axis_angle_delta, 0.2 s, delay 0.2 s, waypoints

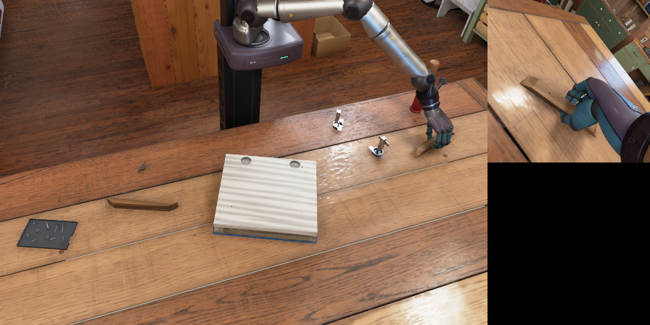R 534 538 21, 0 0 -100, 92 39 0, 23, tips 16 30 123, 21 68 125, 4 67 124, -13 66 122, -28 65 110. Base. Camera 1367 -459 1087, -64 21 -74, 30 95 1

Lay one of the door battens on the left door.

position: 0.0 0.0 1.7; gripper: 0.9; thumb: 0.1 1.7 -0.5; index: 0.0 -1.3 -0.3; middle: 0.0 -0.4 -0.1; ring: 0.0 -0.2 -0.1; little: 0.0 0.1 0.0
base: 0.0 0.0 0.0
